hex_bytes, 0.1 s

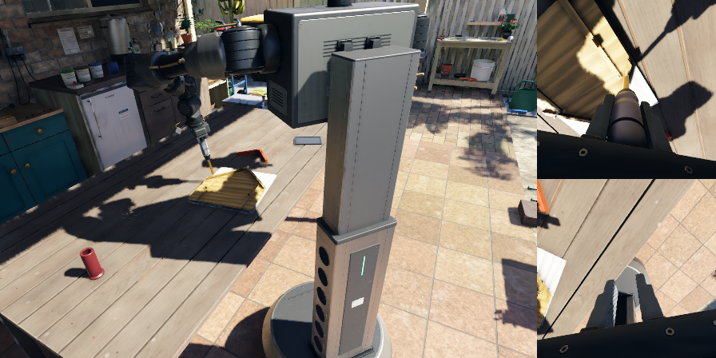R 185 531 1374, 0 100 0, 93 0 38, 25. L -296 603 1264, 14 99 8, -42 -2 91, 32. Base. Camera 767, -2 51 86, 100 4 0

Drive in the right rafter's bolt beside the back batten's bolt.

800800800800800800C4B7FF8007FA800800800FF8800800800
